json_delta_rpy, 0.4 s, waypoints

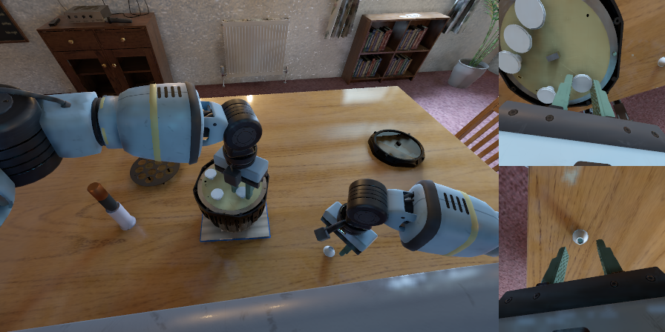R 337 -266 59, 0 0 -100, 87 49 0, 48. L 452 -28 182, 0 0 -100, -59 -81 0, 31. Base. Camera 146 -9 630, 65 -8 -75, -12 -99 0

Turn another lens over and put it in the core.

{"right": {"position": {"x": 0.0, "y": 0.0, "z": -0.1}}, "left": {"position": {"x": -0.4, "y": 0.2, "z": -0.9}, "grip": 0.38}, "base": {"forward": 0.1, "left": -0.1, "turn_left": 0.0}}
